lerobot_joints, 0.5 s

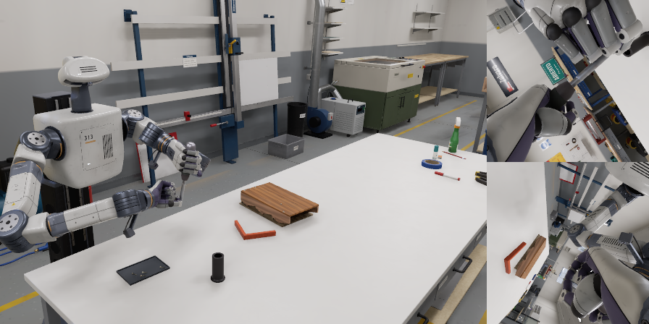R joints 53 41 -49 96 128 -56 -144, 564 -33 236, 59 77 -23, -80 60 -1, 0, tips 18 41 106, 19 54 107, 7 44 66, -10 42 59, -22 40 53. L joints 67 8 -55 108 1 -97 -32, 619 20 347, 77 58 -26, -56 81 15, 0, tips 35 -64 103, 20 -39 66, 5 -37 67, -9 -31 64, -21 -30 63. Torso joints 628. Base. Camera 1391 -1005 815, -50 80 -33, 85 53 3
{"right_j1.pos": 52.7, "right_j2.pos": 40.9, "right_j3.pos": -48.7, "right_j4.pos": 96.3, "right_j5.pos": 127.5, "right_j6.pos": -55.7, "right_j7.pos": -143.8, "right_grip.pos": 0, "right_thumb_x.pos": 18.3, "right_thumb_y.pos": 40.7, "right_thumb_z.pos": 106.0, "right_index_x.pos": 19.4, "right_index_y.pos": 53.7, "right_index_z.pos": 107.4, "right_middle_x.pos": 6.6, "right_middle_y.pos": 44.3, "right_middle_z.pos": 66.2, "right_ring_x.pos": -10.3, "right_ring_y.pos": 42.0, "right_ring_z.pos": 58.6, "right_little_x.pos": -21.8, "right_little_y.pos": 40.3, "right_little_z.pos": 53.3, "left_j1.pos": 67.2, "left_j2.pos": 8.1, "left_j3.pos": -55.4, "left_j4.pos": 108.3, "left_j5.pos": 0.8, "left_j6.pos": -97.2, "left_j7.pos": -32.2, "left_grip.pos": 0, "left_thumb_x.pos": 34.6, "left_thumb_y.pos": -64.3, "left_thumb_z.pos": 102.6, "left_index_x.pos": 20.1, "left_index_y.pos": -39.1, "left_index_z.pos": 66.1, "left_middle_x.pos": 5.4, "left_middle_y.pos": -37.2, "left_middle_z.pos": 66.7, "left_ring_x.pos": -9.0, "left_ring_y.pos": -31.3, "left_ring_z.pos": 64.3, "left_little_x.pos": -21.5, "left_little_y.pos": -29.6, "left_little_z.pos": 63.1, "t1.pos": 628.5, "forward.pos": 0.0, "left.pos": 0.0, "turn_left.pos": 0.0}

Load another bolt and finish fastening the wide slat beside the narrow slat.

{"right_j1.pos": 52.7, "right_j2.pos": 40.8, "right_j3.pos": -48.7, "right_j4.pos": 96.3, "right_j5.pos": 127.5, "right_j6.pos": -55.6, "right_j7.pos": -143.7, "right_grip.pos": 0, "right_thumb_x.pos": 18.8, "right_thumb_y.pos": 43.6, "right_thumb_z.pos": 104.8, "right_index_x.pos": 19.9, "right_index_y.pos": 50.6, "right_index_z.pos": 105.5, "right_middle_x.pos": 6.6, "right_middle_y.pos": 43.7, "right_middle_z.pos": 65.9, "right_ring_x.pos": -10.4, "right_ring_y.pos": 42.0, "right_ring_z.pos": 58.6, "right_little_x.pos": -21.3, "right_little_y.pos": 40.8, "right_little_z.pos": 52.9, "left_j1.pos": 70.1, "left_j2.pos": 2.8, "left_j3.pos": -57.6, "left_j4.pos": 102.4, "left_j5.pos": -5.1, "left_j6.pos": -109.3, "left_j7.pos": -28.9, "left_grip.pos": 0, "left_thumb_x.pos": 34.4, "left_thumb_y.pos": -65.8, "left_thumb_z.pos": 102.2, "left_index_x.pos": 20.9, "left_index_y.pos": -45.1, "left_index_z.pos": 58.1, "left_middle_x.pos": 4.7, "left_middle_y.pos": -44.3, "left_middle_z.pos": 59.7, "left_ring_x.pos": -10.7, "left_ring_y.pos": -41.3, "left_ring_z.pos": 54.9, "left_little_x.pos": -22.3, "left_little_y.pos": -40.6, "left_little_z.pos": 48.0, "t1.pos": 628.5, "forward.pos": 0.0, "left.pos": 0.1, "turn_left.pos": 0.0}
